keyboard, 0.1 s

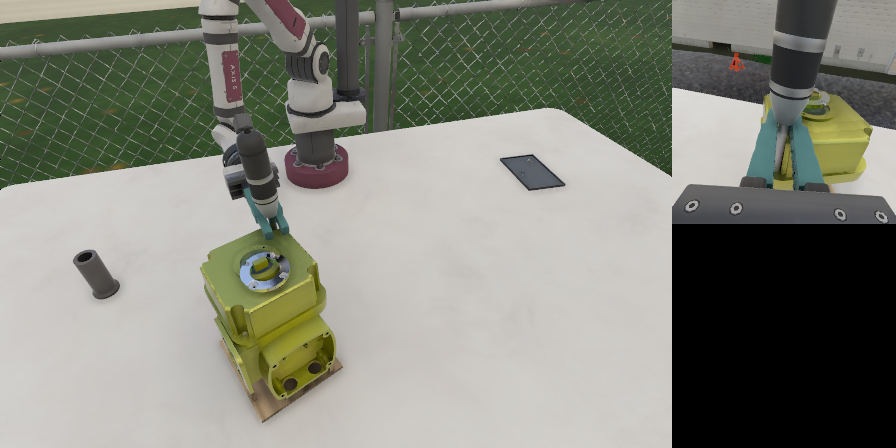R -101 356 406, 41 15 -90, -91 0 -42, 12. Camera 561, -2 65 76, 100 4 0

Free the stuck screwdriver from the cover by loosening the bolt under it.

> x1
